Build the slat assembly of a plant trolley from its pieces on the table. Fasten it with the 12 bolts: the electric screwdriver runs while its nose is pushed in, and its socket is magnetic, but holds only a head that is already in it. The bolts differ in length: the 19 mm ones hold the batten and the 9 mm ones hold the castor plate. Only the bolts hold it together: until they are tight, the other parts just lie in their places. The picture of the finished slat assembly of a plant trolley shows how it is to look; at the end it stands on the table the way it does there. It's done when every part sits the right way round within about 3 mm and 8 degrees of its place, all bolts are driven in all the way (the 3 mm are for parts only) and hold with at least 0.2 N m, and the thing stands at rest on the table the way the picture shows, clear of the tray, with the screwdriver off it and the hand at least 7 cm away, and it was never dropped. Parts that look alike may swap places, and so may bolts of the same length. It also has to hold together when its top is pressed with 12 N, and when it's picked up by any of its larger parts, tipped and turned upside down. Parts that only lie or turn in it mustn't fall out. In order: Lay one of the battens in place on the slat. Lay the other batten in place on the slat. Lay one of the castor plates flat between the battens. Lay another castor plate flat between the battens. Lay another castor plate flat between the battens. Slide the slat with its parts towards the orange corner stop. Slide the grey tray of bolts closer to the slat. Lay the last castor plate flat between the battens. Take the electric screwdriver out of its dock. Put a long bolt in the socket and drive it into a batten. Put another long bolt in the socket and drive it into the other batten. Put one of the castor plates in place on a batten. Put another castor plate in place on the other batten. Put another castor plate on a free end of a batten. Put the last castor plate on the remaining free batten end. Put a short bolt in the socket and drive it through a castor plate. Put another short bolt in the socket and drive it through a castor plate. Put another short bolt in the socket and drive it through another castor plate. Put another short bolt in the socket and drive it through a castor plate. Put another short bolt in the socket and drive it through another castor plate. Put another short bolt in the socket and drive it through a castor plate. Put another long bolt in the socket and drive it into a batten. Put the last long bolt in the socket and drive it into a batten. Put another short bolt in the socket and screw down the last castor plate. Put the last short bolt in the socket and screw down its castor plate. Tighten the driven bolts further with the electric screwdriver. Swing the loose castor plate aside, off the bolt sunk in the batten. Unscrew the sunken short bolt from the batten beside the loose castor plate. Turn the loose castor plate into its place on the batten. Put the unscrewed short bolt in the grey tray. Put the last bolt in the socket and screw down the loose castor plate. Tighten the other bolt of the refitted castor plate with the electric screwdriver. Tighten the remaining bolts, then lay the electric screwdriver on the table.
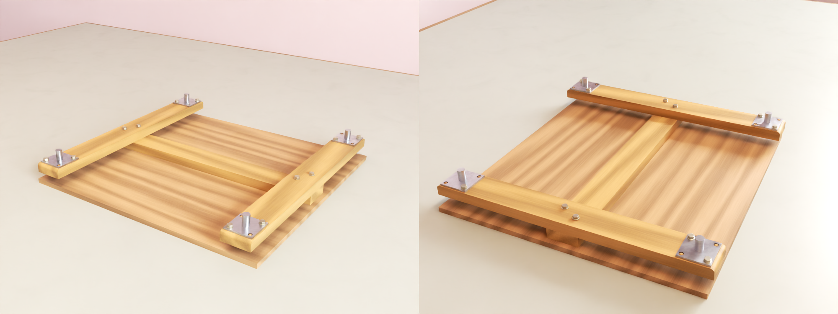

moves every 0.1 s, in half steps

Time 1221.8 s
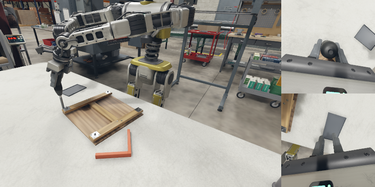C530 R397583462500600500400500501024e395518533 L404580407459591504510500599035e496514415

hold
hold
hold
hold
hold
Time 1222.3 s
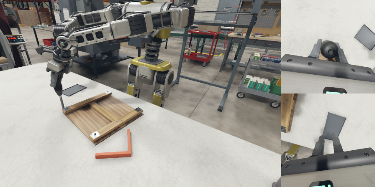C530 R397583462500600500400500501024e395518533 L404580407459591504510500599035e496514415

hold
hold
hold
hold
hold
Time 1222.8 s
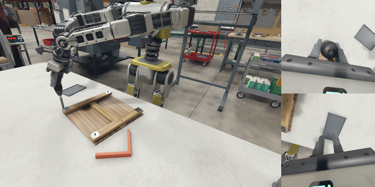C530 R397583462500600500400500501024e395518533 L404580407459591504510500599035e496514415

hold
hold
hold
hold
hold
